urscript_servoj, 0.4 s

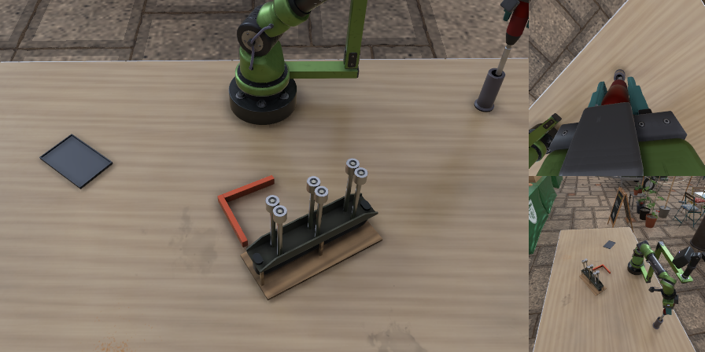R joints -64 42 37 54 -159 -95 152, 15 557 258, -28 18 -94, 53 85 0, 38. Camera 1025 34 956, -63 -2 -78, -1 100 -2
servoj([-1.1147, 0.7292, 0.6524, 0.9338, -2.7702, -1.6657, 2.6608])
rq_move(151)

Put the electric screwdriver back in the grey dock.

servoj([-1.1109, 0.7249, 0.6386, 0.9862, -2.7856, -1.5983, 2.6263])
rq_move(177)
